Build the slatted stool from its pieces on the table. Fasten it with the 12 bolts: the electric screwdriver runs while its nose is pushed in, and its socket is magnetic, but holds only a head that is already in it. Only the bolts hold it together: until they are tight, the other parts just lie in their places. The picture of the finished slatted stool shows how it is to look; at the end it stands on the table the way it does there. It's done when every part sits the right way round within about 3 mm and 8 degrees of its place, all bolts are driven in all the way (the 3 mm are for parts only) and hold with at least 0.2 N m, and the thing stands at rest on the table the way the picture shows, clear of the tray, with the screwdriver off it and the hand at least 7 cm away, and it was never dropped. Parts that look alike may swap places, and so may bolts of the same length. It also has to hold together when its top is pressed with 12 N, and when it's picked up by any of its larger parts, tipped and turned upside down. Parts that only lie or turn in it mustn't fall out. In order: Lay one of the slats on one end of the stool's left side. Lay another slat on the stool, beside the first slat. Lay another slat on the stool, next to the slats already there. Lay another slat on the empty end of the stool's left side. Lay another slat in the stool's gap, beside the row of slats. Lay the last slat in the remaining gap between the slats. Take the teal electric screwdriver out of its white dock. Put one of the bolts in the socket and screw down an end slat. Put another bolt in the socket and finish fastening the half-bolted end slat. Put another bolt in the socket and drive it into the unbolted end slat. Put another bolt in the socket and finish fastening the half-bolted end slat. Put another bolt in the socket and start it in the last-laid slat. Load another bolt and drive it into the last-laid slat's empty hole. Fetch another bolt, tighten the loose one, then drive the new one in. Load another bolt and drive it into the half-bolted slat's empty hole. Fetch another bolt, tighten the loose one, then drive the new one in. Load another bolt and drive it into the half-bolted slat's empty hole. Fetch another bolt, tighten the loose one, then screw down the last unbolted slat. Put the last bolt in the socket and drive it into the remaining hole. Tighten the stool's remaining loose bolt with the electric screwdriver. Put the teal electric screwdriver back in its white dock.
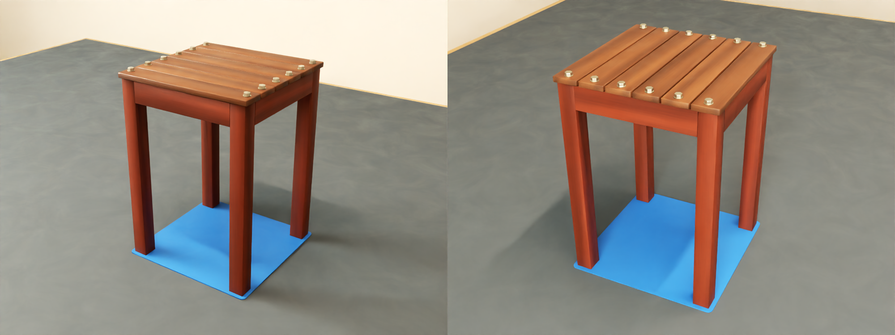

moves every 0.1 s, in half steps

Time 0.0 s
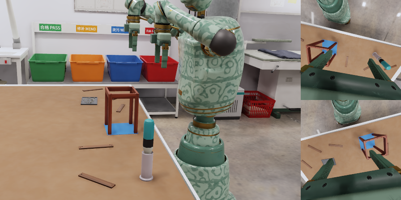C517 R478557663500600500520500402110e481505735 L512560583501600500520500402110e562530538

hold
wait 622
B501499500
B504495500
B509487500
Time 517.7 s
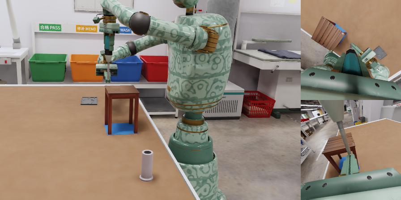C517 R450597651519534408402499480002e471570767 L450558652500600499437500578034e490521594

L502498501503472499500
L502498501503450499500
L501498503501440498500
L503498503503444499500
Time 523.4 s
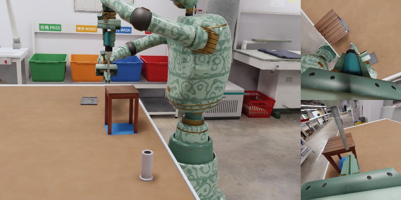C517 R450597651519534408402499480002e471570767 L450553651500600500421500561034e491516594

L501490498500572500500
L501490498500572500500
L501490498500570500500
L501488498500572500500
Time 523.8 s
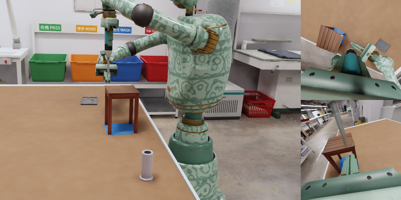C517 R450597651519534408402499480002e471570767 L449552651500600499462501593034e492513594

L503488499500572500500
L503490499502570501500
L503492499502566501500
L503492499500552500500
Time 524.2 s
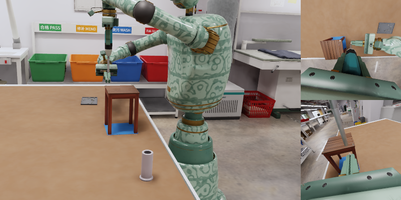C517 R450597651519534408402499480002e471570767 L450550651500600500511500599034e493510594

L502492501500536500500
L502494501500518500500
hold
hold
L502496501500500500500
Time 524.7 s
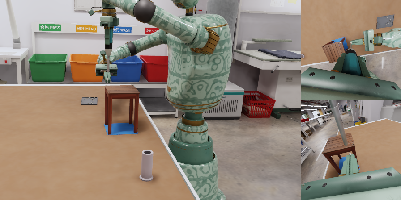C517 R450597651519534408402499480002e471570767 L450550651500600500522500597034e493508594

hold
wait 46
L502500501
L502510501
L501522503
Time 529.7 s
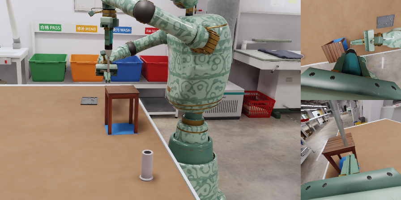C517 R450597651519534408402499480002e471570767 L450552651500600500522500597034e493509594

L499530502
L499530502
L500520500
R502498501 L503510499
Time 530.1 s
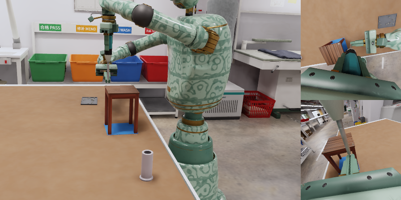C517 R450597651519534408402499480002e471570767 L449557652500600500522500597034e492513593

hold
L502498501
hold
hold
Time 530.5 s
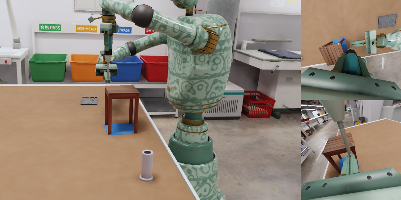C517 R450597651519534408402499480002e471570767 L449558652500600500522500597034e492513593

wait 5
L501498498
hold
hold
L503500499
hold
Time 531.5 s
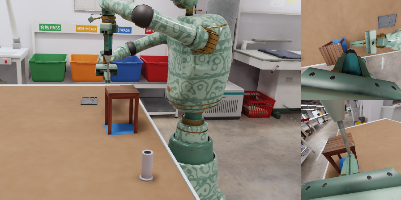C517 R450597651519534408402499480002e471570767 L449558651500600500522500597034e492513593

L504500500
R502496501 L504498500
L504498502
L501498503
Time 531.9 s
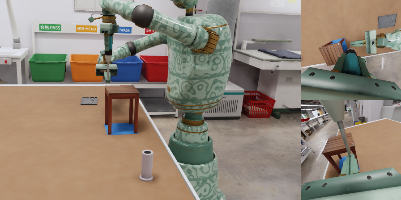C517 R450597651519534408402499480002e471570767 L450558652500600500522500597034e492513593

hold
hold
hold
hold
L501500498500490500500
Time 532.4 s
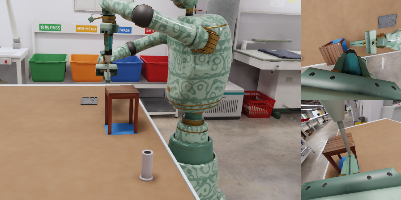C517 R450597651519534408402499480002e471570767 L449558652500600500522500598034e492513593

L501500498500466500500
L503500499500446500500e495516498
L502500501498438499500
L501502503498448499500
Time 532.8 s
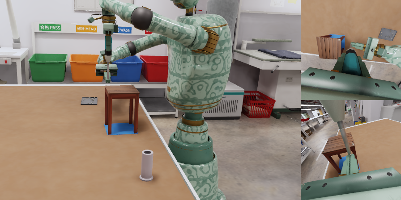C517 R450597651519535408402499480001e471570767 L449558651501600500484500599034e491516593

R502496501498500499500
L502500501499492502500
L503500499
hold
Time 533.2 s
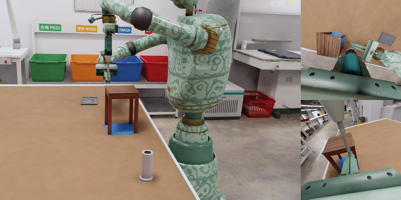C517 R450597651519534408402500480001e471570767 L449558652500600500477500597034e491516593

L502500501500502500500
L502500501
hold
hold
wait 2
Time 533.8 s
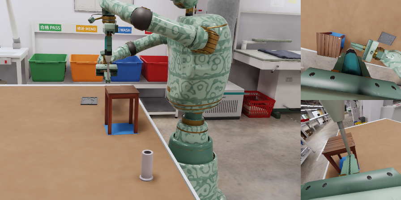C517 R450597651519534408402500480002e471570767 L449558652500600500478500598034e491516593

L502500501500486500500
L502498501500462500500
L500498500500444500500
L500498500500438500500
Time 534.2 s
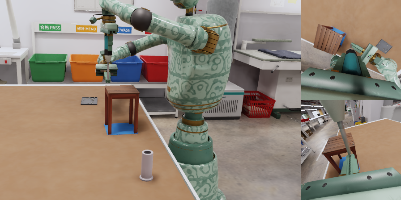C517 R450597651519534408402500480002e471570767 L449558651501600500451501587034e491517593

L502498501500452500500
L503498499499476502500
hold
hold
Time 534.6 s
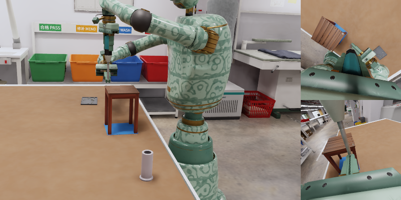C517 R450597651519534408402500480002e471570767 L449558651500600500437500578034e490518593

L502498501500500500500
hold
L502498501
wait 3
L502498501500498500500
L502498501500478500500
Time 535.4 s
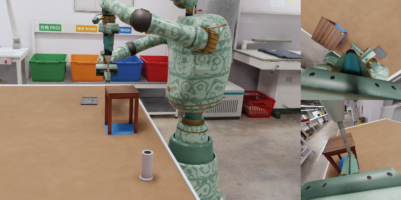C517 R450597651519534408402500480002e471570767 L449558651501600500437500577034e490518593

L502498501500454500500
L502500501500440500500
L502500501500440500500
L502498501500460500500
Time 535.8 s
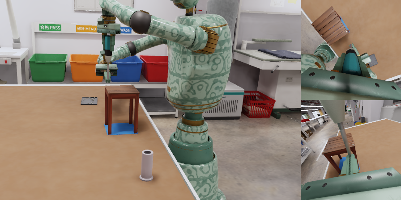C517 R450597651519534408402500480002e471570767 L449558651501600500412500548034e490520593

hold
hold
hold
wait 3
L503496499
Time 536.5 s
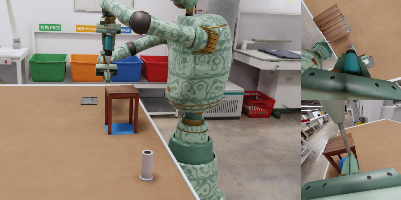C517 R450597651519534408402500480001e471570767 L449558651500600500409500542034e490520593

hold
hold
L502496501500492500500
L502496501500470500500
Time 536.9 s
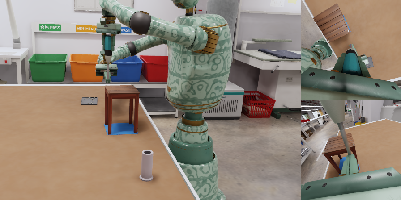C517 R450597651519534408402500480001e471570767 L449558651500600500408500538034e490520593

L502496501500450500500e497516503
L502498501500440500500
L502496501500444500500
L502498501500468500500
